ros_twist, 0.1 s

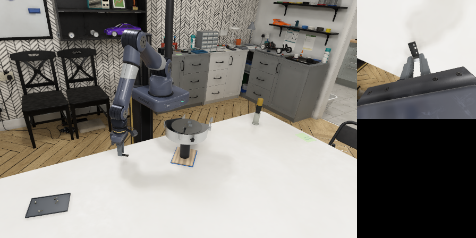R 276 -422 52, 1 -2 -100, 65 -76 2, 17. Base. Camera 1184 -895 776, -64 61 -46, 67 74 5

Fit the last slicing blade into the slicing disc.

twist: {linear: {x: 0.030, y: 0.041, z: 0.167}, angular: {x: -0.10, y: -0.02, z: 1.40}}
gripper: {position: 0.000}
cmd_vel: {linear: {x: 0.000, y: 0.000}, angular: {z: 0.00}}
